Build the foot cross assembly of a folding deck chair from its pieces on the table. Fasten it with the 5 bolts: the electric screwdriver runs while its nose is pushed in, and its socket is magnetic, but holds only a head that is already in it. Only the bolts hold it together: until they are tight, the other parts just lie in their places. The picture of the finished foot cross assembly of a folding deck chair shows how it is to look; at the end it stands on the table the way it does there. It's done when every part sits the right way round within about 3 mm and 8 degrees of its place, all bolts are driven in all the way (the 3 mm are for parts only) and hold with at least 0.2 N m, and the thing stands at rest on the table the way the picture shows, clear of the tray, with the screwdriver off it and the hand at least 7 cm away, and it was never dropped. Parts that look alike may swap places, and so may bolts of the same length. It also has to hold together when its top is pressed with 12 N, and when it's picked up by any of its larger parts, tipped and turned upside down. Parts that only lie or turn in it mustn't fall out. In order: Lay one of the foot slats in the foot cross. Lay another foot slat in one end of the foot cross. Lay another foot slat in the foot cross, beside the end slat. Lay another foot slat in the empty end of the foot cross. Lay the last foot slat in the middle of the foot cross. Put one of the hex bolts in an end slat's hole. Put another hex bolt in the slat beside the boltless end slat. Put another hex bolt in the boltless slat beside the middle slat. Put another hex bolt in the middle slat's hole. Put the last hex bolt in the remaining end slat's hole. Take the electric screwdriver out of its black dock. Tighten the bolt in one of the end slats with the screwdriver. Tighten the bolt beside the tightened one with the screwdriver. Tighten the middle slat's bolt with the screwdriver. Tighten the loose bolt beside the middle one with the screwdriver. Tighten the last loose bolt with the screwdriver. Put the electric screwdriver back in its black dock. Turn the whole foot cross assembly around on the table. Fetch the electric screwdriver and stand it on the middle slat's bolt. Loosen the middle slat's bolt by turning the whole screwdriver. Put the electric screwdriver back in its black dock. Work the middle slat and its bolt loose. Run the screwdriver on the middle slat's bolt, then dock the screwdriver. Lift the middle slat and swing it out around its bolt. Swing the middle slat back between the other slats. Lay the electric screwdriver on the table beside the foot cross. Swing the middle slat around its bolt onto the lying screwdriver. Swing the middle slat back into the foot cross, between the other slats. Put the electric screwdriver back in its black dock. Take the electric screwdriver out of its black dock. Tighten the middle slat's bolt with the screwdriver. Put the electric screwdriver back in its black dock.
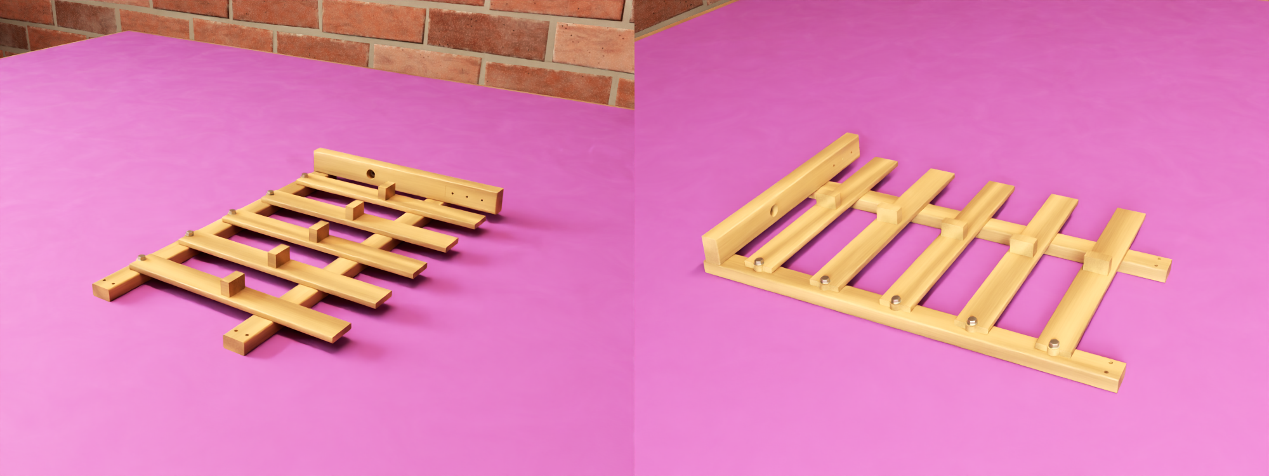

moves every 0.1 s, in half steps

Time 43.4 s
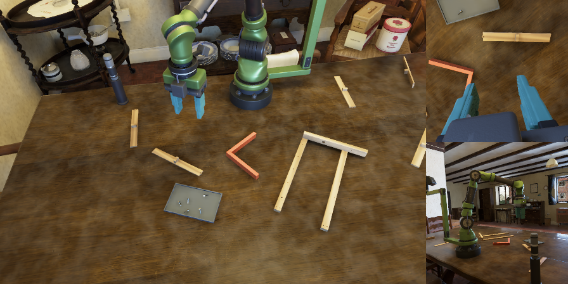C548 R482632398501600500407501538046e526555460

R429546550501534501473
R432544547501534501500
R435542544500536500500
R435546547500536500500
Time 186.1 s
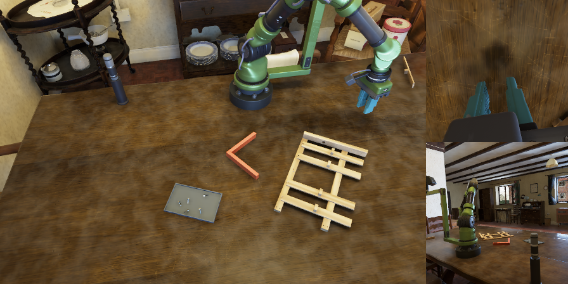C548 R631670442509600502531500405026e563566444

R574502579506518480500
R572504578505518479500
R572506578505520479500
R577504576505518479500
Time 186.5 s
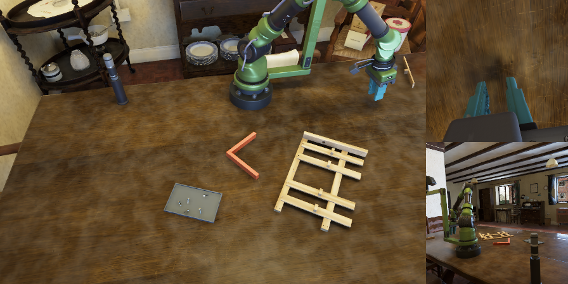C548 R647671459523597504517500401026e572568450

R577502576504518477500
R575500578502518476500e541510550
R574498576501518475500e538512547
R574496571501518475500e538516547
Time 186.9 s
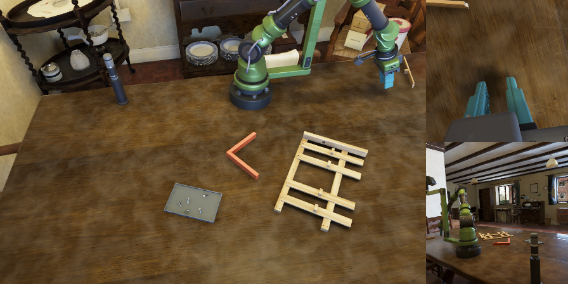C548 R664671476540591501503500400026e581570460

R571498568499516476500e538524532
R569498562499514476500e542536510
R567496560499514476500e544546494
R571496562497516473500e554564488
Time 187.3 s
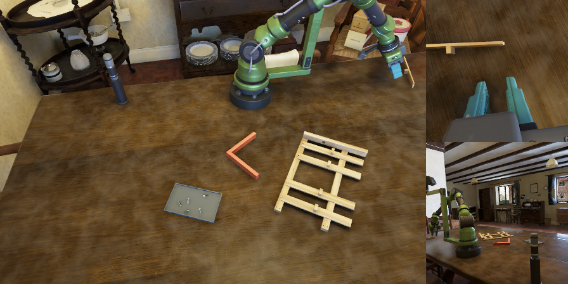C548 R679671491555583496492500400026e591578464

R577496565495516472500e563586485
R571504559497514473500e566606485
R562518546497514476500e560622485
R544528530496510481500e546614487
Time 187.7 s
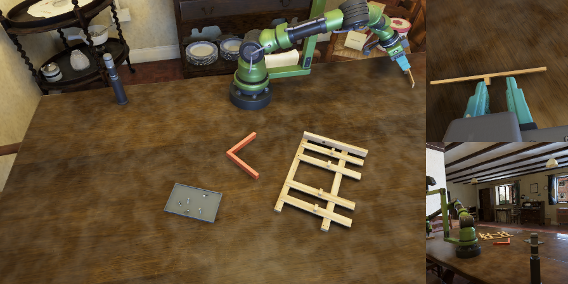C548 R694673505569571487481500402026e605600461

R525532515498506489500e529592490
R513530505499504493500e514562492
R506526500
R501518499e503524494
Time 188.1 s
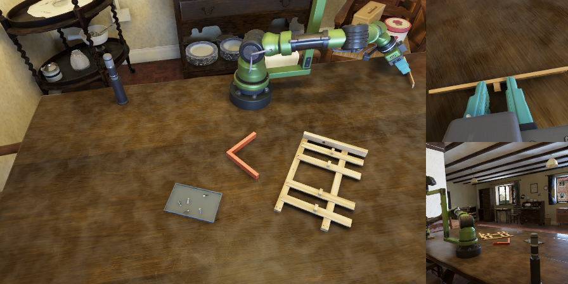C548 R697679507572567483478500403026e609615460

R500510500
hold
hold
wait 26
R500500500500500500474
